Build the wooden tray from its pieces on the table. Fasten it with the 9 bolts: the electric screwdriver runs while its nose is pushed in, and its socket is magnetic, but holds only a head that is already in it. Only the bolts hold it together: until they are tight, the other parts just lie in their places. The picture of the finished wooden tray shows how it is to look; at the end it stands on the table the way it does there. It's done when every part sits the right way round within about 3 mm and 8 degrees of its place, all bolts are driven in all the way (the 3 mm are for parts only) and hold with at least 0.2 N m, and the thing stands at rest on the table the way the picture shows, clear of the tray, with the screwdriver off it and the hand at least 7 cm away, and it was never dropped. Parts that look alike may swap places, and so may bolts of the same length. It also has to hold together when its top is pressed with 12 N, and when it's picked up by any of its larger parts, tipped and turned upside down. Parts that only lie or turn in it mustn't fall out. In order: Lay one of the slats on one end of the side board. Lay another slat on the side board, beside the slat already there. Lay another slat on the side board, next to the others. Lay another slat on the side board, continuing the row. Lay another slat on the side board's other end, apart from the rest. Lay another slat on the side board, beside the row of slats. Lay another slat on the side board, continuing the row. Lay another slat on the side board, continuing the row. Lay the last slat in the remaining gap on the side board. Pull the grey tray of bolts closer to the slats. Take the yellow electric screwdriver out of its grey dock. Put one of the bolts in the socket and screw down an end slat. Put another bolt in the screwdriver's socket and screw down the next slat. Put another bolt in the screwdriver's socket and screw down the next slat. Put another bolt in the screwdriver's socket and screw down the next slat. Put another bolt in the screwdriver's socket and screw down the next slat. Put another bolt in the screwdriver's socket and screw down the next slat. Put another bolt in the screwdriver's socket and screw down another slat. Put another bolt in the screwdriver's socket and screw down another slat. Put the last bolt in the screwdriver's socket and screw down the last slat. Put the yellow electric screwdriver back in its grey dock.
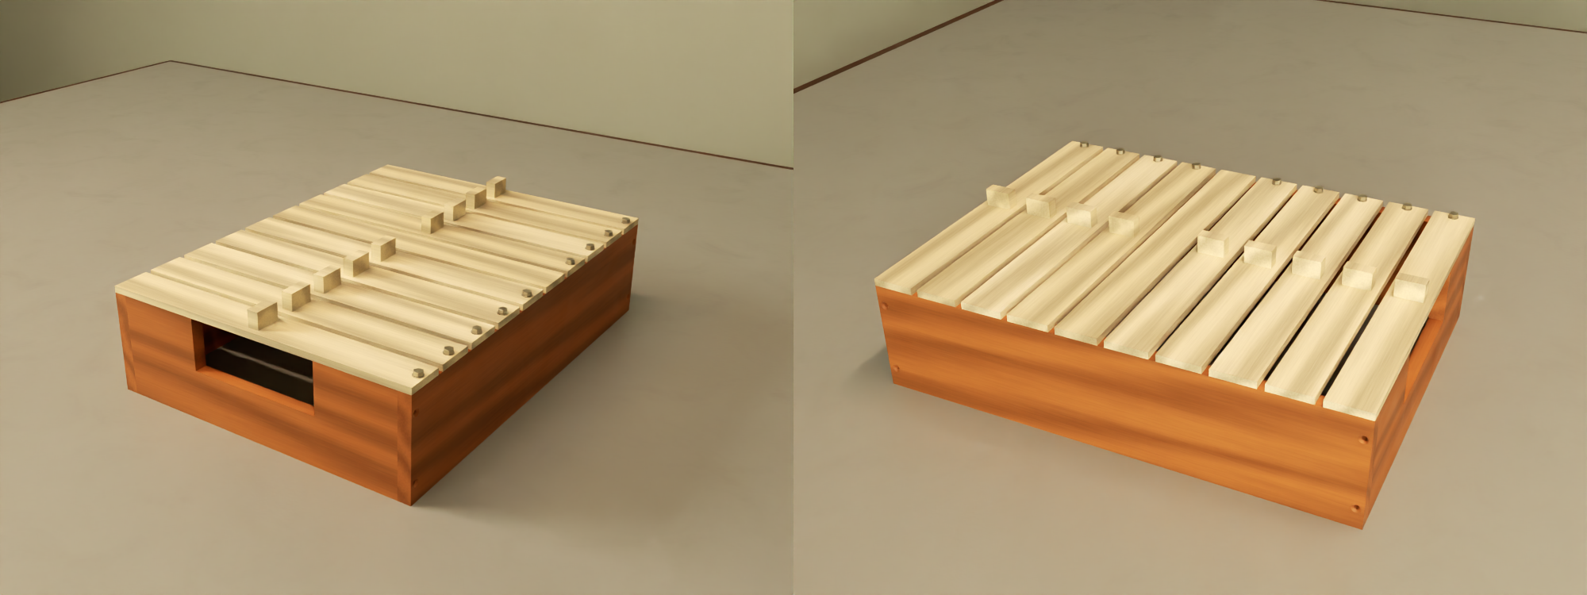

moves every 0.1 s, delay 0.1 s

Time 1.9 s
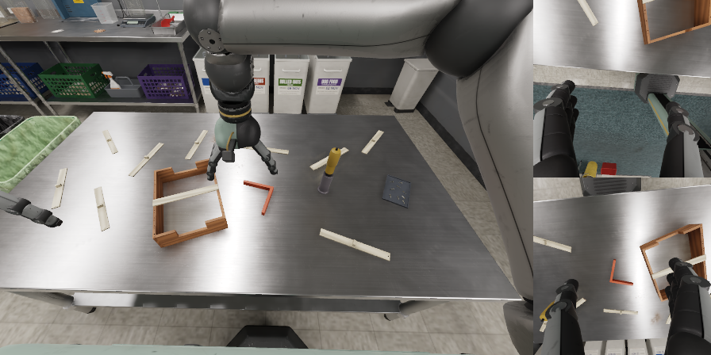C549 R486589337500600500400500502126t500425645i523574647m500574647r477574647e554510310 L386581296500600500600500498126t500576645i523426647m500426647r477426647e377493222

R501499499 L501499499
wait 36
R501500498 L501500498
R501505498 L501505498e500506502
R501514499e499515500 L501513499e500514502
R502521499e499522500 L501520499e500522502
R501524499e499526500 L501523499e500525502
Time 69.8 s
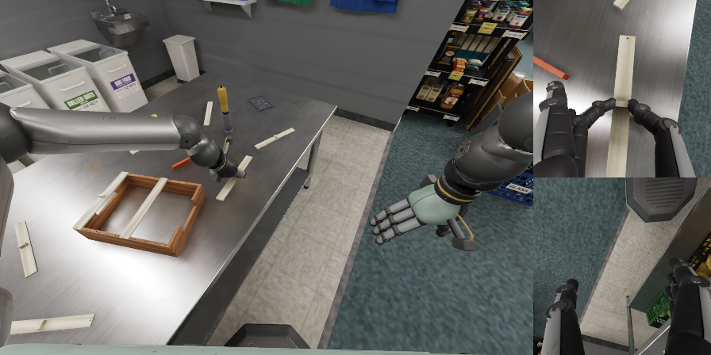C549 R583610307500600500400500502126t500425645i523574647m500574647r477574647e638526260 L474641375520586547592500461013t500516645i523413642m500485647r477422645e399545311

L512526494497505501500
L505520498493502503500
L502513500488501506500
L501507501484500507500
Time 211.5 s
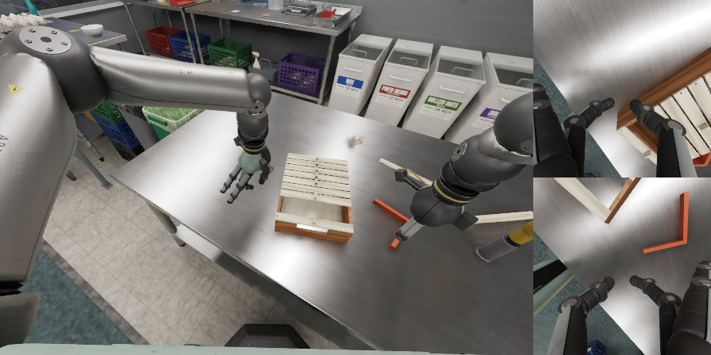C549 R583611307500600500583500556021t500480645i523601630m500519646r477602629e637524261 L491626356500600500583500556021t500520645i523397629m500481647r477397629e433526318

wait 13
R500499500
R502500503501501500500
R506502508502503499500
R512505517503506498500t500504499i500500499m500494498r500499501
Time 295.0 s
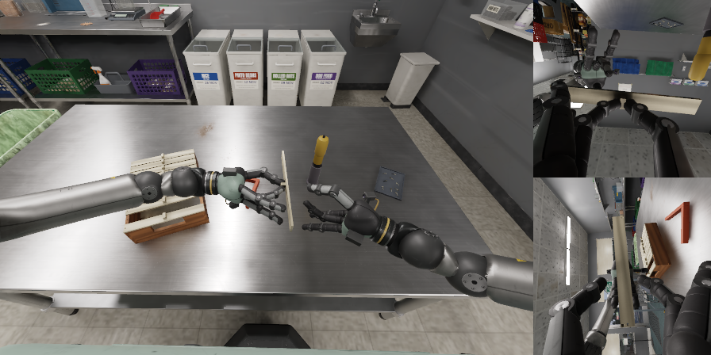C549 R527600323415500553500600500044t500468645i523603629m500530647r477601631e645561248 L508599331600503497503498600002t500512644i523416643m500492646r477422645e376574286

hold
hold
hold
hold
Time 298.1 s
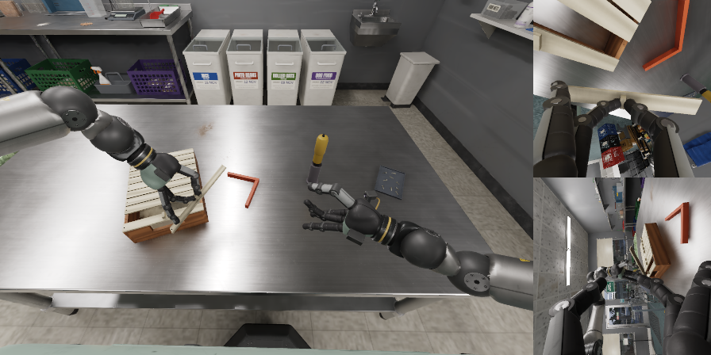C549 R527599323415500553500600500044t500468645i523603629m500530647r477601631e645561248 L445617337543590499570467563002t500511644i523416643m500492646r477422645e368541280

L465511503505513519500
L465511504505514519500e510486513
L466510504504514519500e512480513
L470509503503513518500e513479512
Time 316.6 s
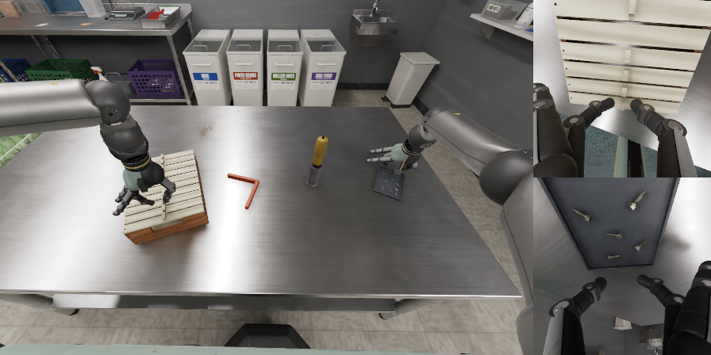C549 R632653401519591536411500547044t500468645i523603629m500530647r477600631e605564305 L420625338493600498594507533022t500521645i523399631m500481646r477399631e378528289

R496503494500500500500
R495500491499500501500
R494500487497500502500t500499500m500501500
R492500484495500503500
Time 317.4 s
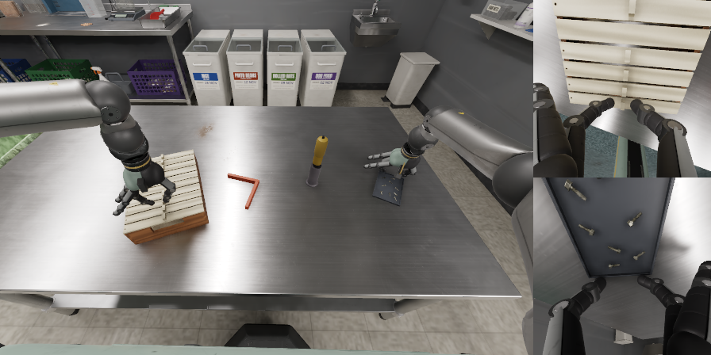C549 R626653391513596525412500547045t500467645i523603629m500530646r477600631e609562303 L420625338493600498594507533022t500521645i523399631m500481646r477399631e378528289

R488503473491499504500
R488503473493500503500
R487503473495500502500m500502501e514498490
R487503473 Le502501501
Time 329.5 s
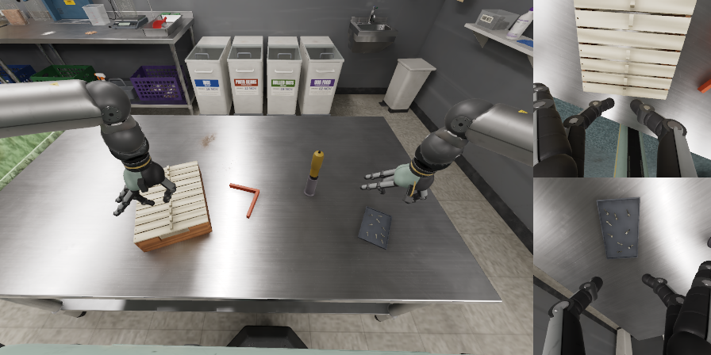C549 R604634350508598515411500546078t500452649i523603629m500548650r477600631e634549277 L420625338493600498594507533022t500521645i523399631m500481646r477399631e378529290

hold
Rt500488497
hold
Rt500498499
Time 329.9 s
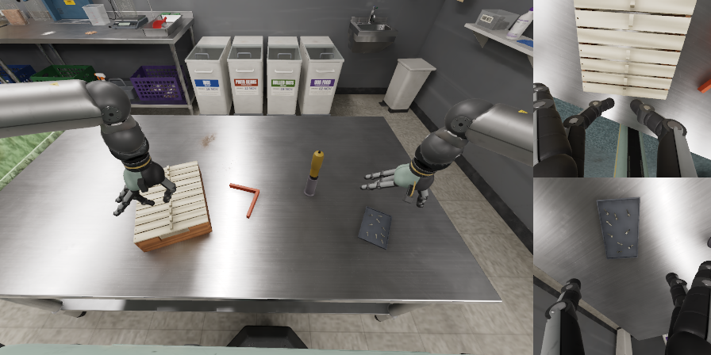C549 R604634350508598515411500546126t500426646i523603629m500573647r477600631e634549277 L420625338493600498594507533022t500521645i523399631m500481646r477399631e378529290

hold
Lt500501501m500499501
Lt500510503i500502501m500489503r500502501
Lt500529506i500509507m500470505r500509507
Lt500545502i500518512m500465503r500518512
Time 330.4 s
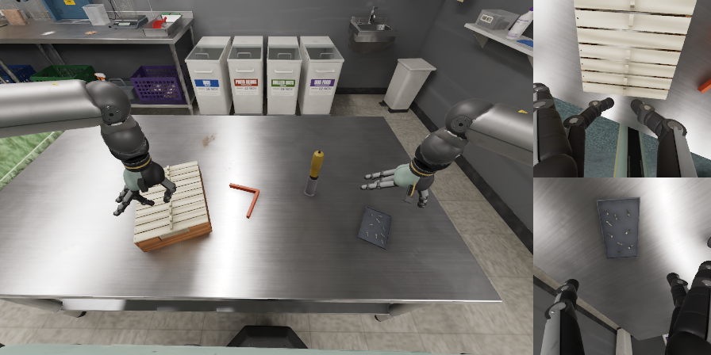C549 R604634350508598515411500546126t500425645i523603629m500574647r477600631e634549277 L420625338493600498594507533033t500526647i523402633m500475649r477402633e378529290

Lt500542498i500521511m500462499r500521511
Lt500530495m500471495
Lm500481495
Lt500510497i500502500m500490497r500502500
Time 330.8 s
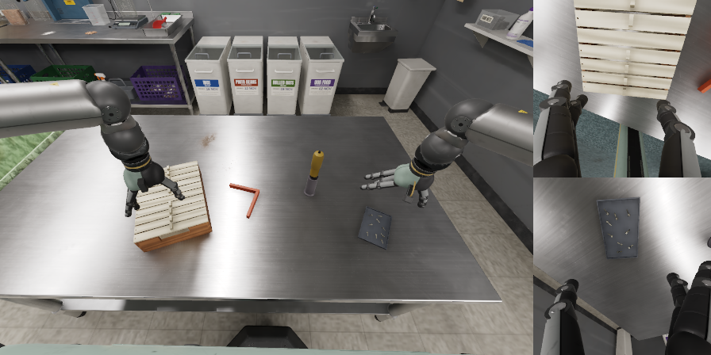C549 R604634350508598515411500546126t500425645i523603629m500574647r477600631e634549277 L420625338493600498594507533119t500569648i523425647m500433649r477425647e378529290

Lt500506498
Lt500504498
Lt500501499
hold
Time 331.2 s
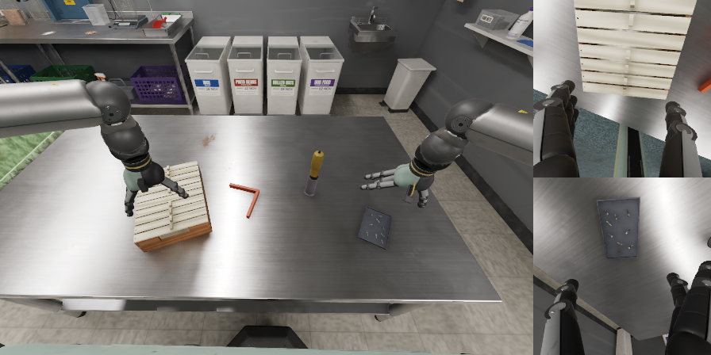C549 R604634350508598515411500546126t500425645i523603629m500574647r477600631e634549277 L420625338493600498594507533126t500575645i523426646m500426647r477426646e378529290

hold
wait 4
L501499499500499500500t500498500i500501500m500501500r500501500
L505499500501497499500t500495502i500503501m500503501r500503501e505495504
L512498503501494499500t500491503i500505501m500505501r500505501
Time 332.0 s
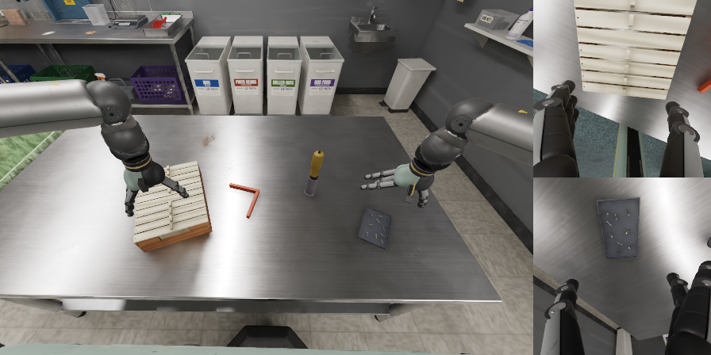C549 R604634350508598515411500546126t500425645i523603629m500574647r477600631e634549277 L421625338493600498593507535126t500574645i523427647m500427647r477427647e378528290

L522496507502490498500t500490504i500506502m500505502r500506502
L531495510503486498500t500494502i500503501m500503501r500503501
L537493513503483497500t500494501i500503501m500503501r500503501
L541491514503482496500t500499500i500501500m500501500r500501500
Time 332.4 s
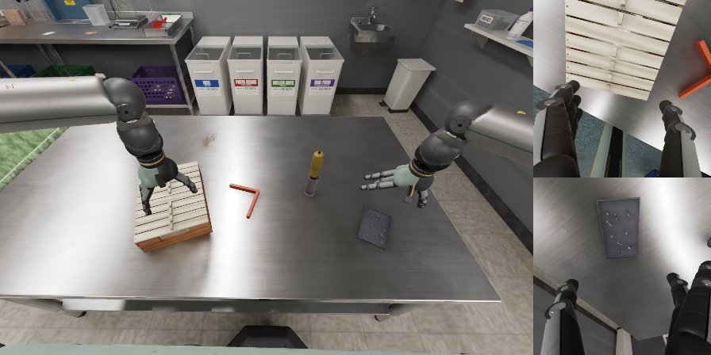C549 R604634350508598515411500546126t500425645i523603629m500574647r477600631e634549277 L433623343497600500585503553116t500565648i523432648m500432649r477432648e384528296

L542492514503481496500t500497500i500502500m500502500r500502500e524496519
L543493513503481496500t500500499i500501500m500501500r500501500
L544493513503480496500t500497500i500501500m500502500r500501500
L544494513503480495500t500499500
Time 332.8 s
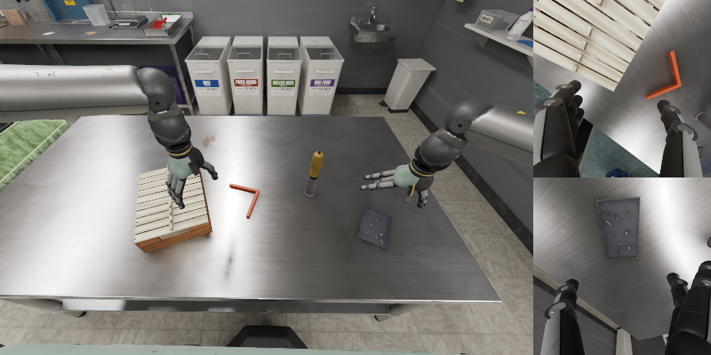C549 R604634350508598515411500546126t500425645i523603629m500574647r477600631e634549277 L452621349502600504566496575112t500563648i523434648m500434649r477434648e395527304

L544494515503480495500t500497500i500502500m500502500r500502500
L544494515502480494500t500499499m500500499
L545493514501480494500t500497500i500502500m500502500r500502500
L544492514501480494500t500500499m500501499e531501514
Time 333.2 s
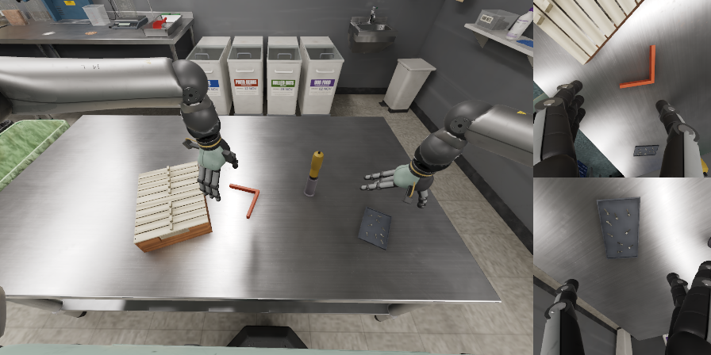C549 R604634350508598515411500546126t500425645i523603629m500574647r477600631e634549277 L472618356508599508540490591108t500561648i523436648m500436648r477436648e407529311

L544493514502480494500t500497500i500502500m500503500r500502500
L545493514502480494500t500496500i500503500r500503500
L545493514501480494500t500496500m500502500
L545493515500480493500t500496500i500502500m500503500r500503500
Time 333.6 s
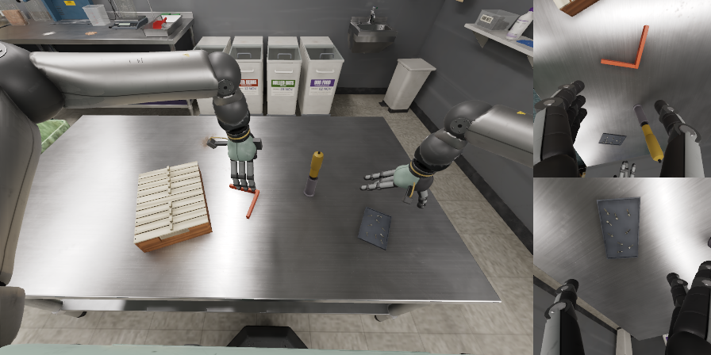C549 R604635350508598515411500546126t500425645i523603629m500574647r477600631e634549277 L492615363513598513510486599102t500558648i523439649m500438648r477439649e421530316

L544493515500480493500i500502500
L544493515500480493500t500497499i500502499m500502499r500502499
L543493514500481493500i500503499m500502499r500502499
L543493512500481493500t500497499i500503499m500503499r500502499
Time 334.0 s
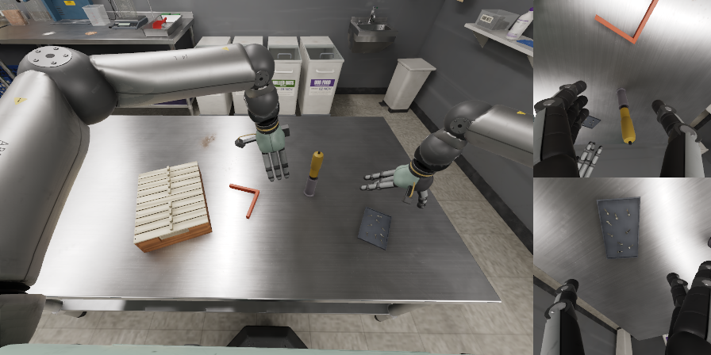C549 R604635350508598515411500546126t500425645i523603629m500574647r477600631e633549277 L512613370519597516479488597095t500554647i523442648m500442648r477442648e436533319

L542493513499481493500t500497499i500503500m500503500r500503500
L542492514499481492500t500496499i500504500m500504500r500504500
L541493514499482492500t500496499i500504500m500504500r500504500
L538494513499483493500t500496500i500504500m500504500r500504500
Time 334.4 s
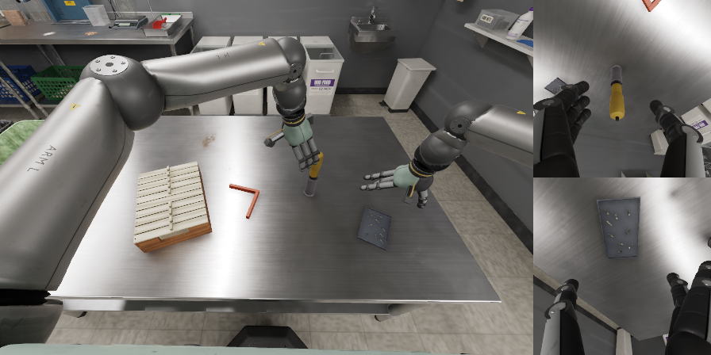C549 R604635350508598515411500546126t500425645i523603629m500574647r477600631e633549277 L531610377524595520451494587086t500550646i523446648m500446647r477446648e454535319

L533494511499485494500t500496500i500504500m500504500r500504500
L526495508500488494500t500496500i500504500m500504500r500504500
L516497505500493496500t500496499i500504499m500504499r500504499
L507498502500496498500t500496499i500504499m500504499r500504499
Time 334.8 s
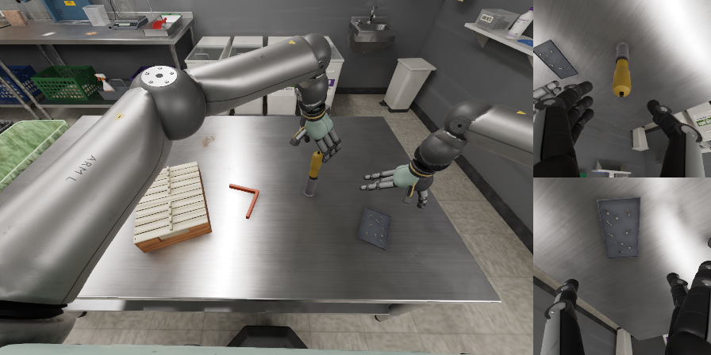C549 R604635350508598515411500546126t500425645i523603629m500574647r477600631e633549277 L542608381527594523436500577078t500546646i523451647m500451647r477451647e466537316

L502498500t500495499i500504500m500504500r500504500
Lt500495499i500504500m500505500r500505500
Lt500495499i500505500m500505500r500505500
Lt500492499i500507499m500507499r500507499
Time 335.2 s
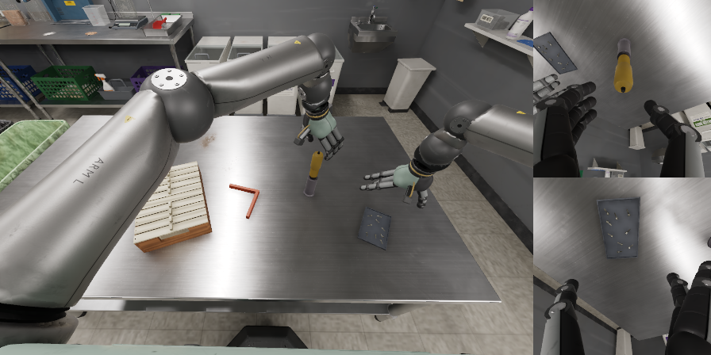C549 R604634350508598515411500546126t500425645i523603629m500574647r477600631e633549277 L543608382527593523435500576067t500541645i523456647m500456647r477456647e468537316

Lt500492499i500508499m500507499r500508499
Lt500492499i500508499m500508500r500508499
Lt500505500i500500501m500501500r500501500
Lt500507501i500498501m500498501r500498501
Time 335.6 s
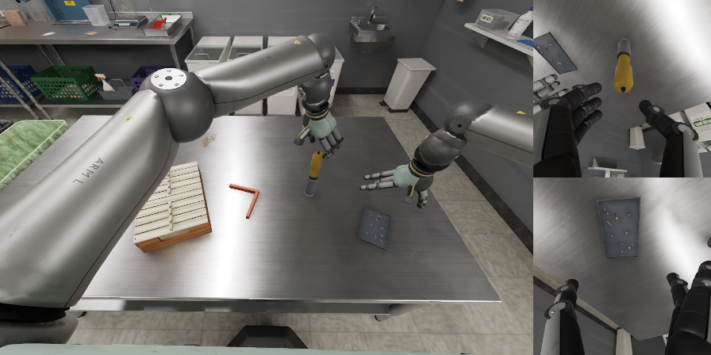C549 R604634350508598515411500546126t500425645i523603629m500574647r477600631e633549277 L543608382527593523435500576053t500534644i523463646m500463646r477464646e468537316

Lt500507501
hold
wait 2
L499502498
L500505499t500499500m500501500
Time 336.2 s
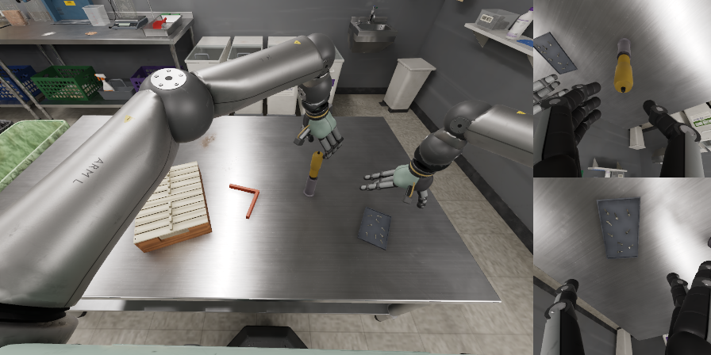C549 R604635350508598515411500546126t500425645i523603629m500574647r477600631e633549277 L543608382527593523435500576063t500541645i523461647m500461647r477461647e468538316

L500511500
L500517501i500501500r500501500
L500521500t500497500m500501500
L500524499t500492499i500504499m500504499r500504499
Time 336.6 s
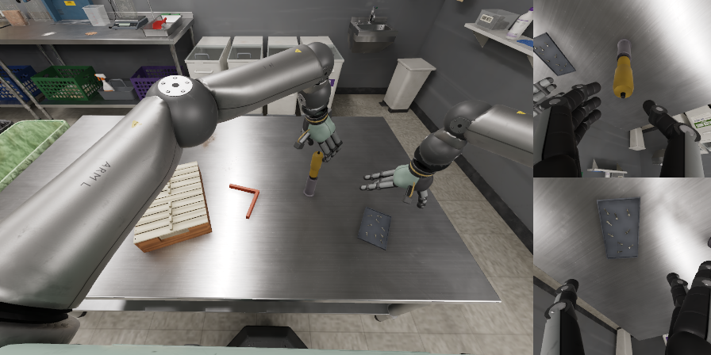C549 R604635350508598515411500546126t500425645i523603629m500574647r477600631e633549277 L544614383527593523435500576062t500540645i523461647m500461647r477461647e469542316

L499525498t500485498i500508499m500508499r500508499
L498525497t500480495i500511498m500511498r500511498
L498521497t500502500i500501500m500501500r500501500
L498517498t500507502i500499501m500499501r500499501
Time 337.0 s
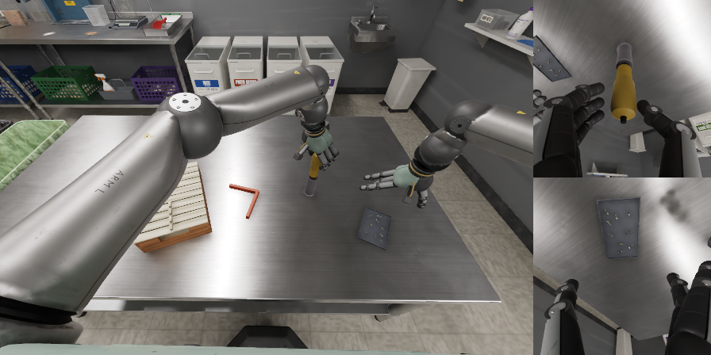C549 R604635350508598515411500546126t500425645i523603629m500574647r477600631e633549277 L544626382527593523435500576038t500525643i523470646m500470645r477470646e469548316

L498511498i500497501
L498507498
hold
hold
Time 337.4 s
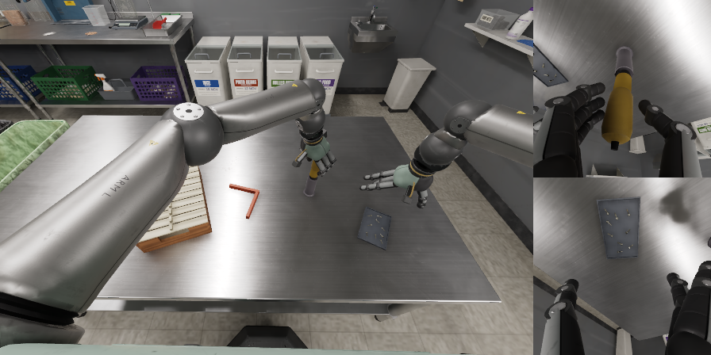C549 R604635350508598515411500546126t500425645i523603629m500574647r477600631e633549277 L544630382527593523435500576050t500534645i523467647m500467647r477467647e469550316

Lt500499500i500501500m500501500r500501500
Lt500495500i500505500m500505500r500505500
Lt500493498i500503499m500503499r500503499
Lt500481495i500509498m500510498r500510498
Lt500474491i500513497m500514497r500514497
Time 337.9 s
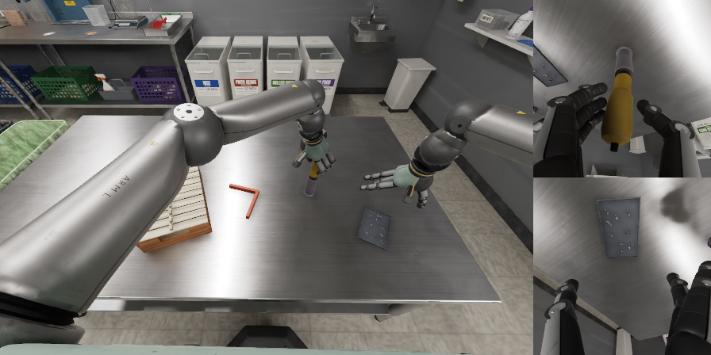C549 R604635350508598515411500546126t500425645i523603629m500574647r477600631e633549277 L544630382527593523435500576038t500527644i523472646m500471646r477472646e469550317

Lt500474490i500515497m500515497r500515497
Lt500475489i500513497m500519495r500513497
Lm500522494
Lt500473487i500510497m500527492r500512496
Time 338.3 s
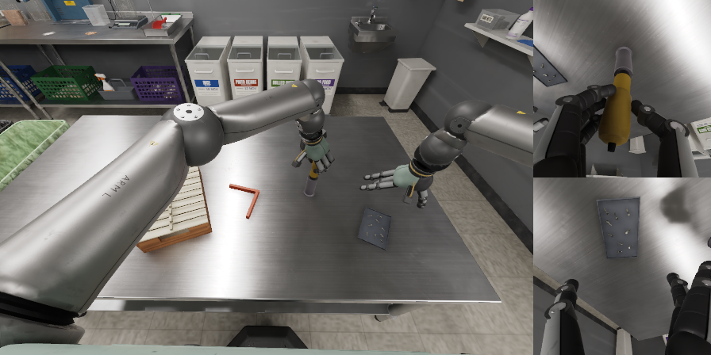C549 R604634350508598515411500546126t500425645i523603629m500574647r477600631e633549277 L544630382527593523435500576031t500520642i523484644m500472646r477482644e469550316

hold
Li500510497
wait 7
L499498498
L500496498r500511497
L500490498
L499481498
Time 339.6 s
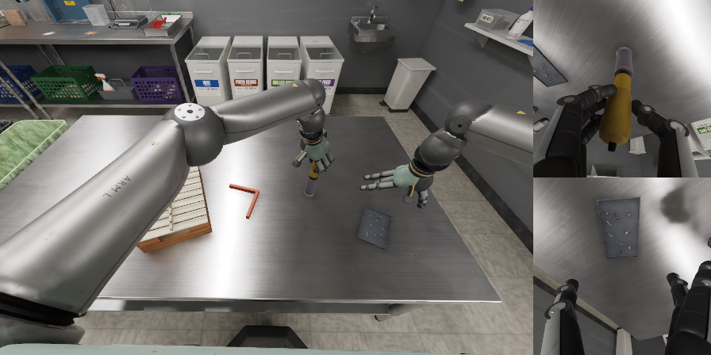C549 R604635350508599515411500546126t500425645i523603629m500574647r477600631e633549277 L544629382527593523435500576031t500520642i523484644m500471647r477482645e470549316

L498471499t500474488
L497464499i500510496m500527491r500512496
L498461499
L498460498
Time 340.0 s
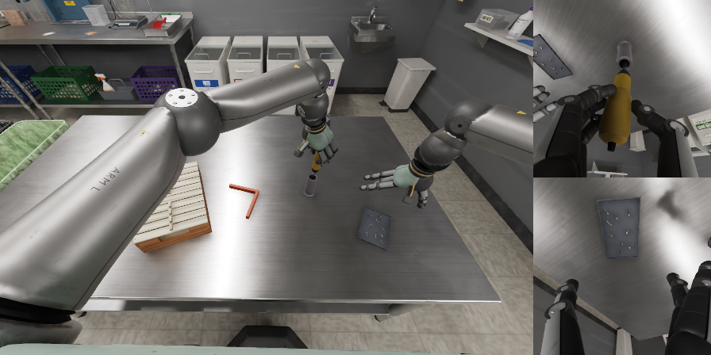C549 R604634350508598515411500546126t500425645i523603629m500574647r477600631e633549277 L544615383527593523435500576031t500520643i523484644m500471647r477482645e469542316

L496462496e503477496
L491464495r500511496
L484470492
L479477488
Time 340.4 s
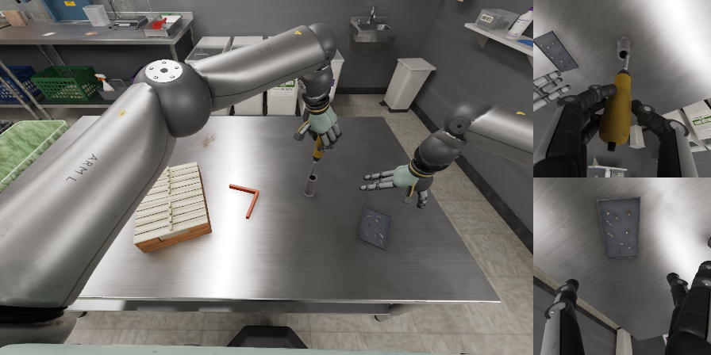C549 R604635350508599515411500546126t500425645i523603629m500574647r477600631e633549277 L541601381527593523435500576031t500520643i523484644m500471647r477482645e464533316

L478483488e473487503
L482489490
L489493493e489493500
L495497496
